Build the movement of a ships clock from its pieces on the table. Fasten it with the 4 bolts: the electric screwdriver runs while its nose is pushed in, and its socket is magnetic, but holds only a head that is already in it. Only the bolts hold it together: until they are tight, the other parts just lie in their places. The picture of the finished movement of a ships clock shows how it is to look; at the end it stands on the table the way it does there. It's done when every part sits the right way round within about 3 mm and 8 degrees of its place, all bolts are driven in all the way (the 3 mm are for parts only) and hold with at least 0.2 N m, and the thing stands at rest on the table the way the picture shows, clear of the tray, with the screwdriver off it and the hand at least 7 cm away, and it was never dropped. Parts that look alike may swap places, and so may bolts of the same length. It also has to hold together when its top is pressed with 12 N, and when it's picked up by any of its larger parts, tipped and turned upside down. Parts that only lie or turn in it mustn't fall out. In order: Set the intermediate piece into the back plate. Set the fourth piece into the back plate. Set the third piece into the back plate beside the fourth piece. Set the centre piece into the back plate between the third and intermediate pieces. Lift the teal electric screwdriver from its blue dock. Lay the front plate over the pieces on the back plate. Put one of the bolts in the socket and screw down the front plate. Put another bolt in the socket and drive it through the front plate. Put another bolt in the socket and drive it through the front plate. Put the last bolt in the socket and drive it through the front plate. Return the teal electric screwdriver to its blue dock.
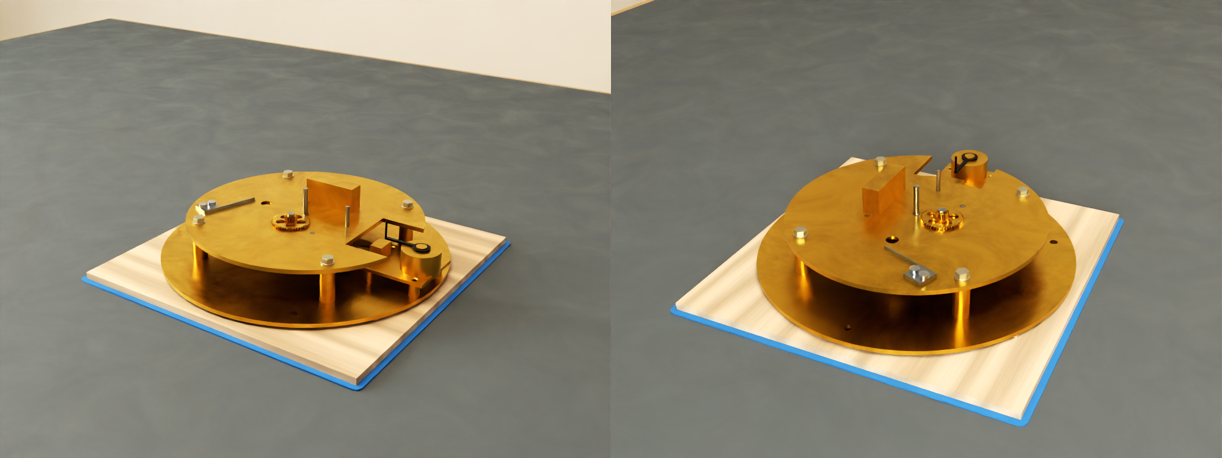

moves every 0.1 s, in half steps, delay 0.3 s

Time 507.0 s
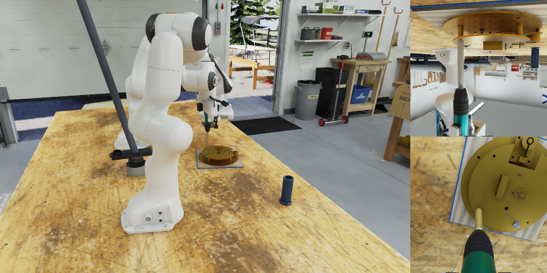C521 R503615601503600501532500405029e479505500 L515627633496525403600500496003e453516659

hold
hold
hold
hold
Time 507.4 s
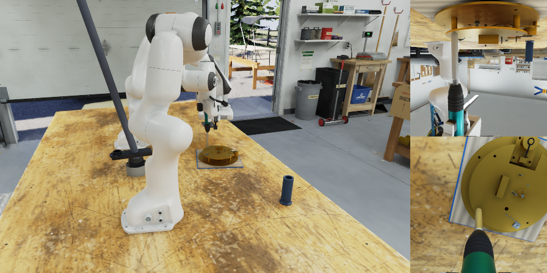C521 R503615601503600501532500405029e479505500 L515627633497523403600500497003e453516659

hold
hold
hold
hold
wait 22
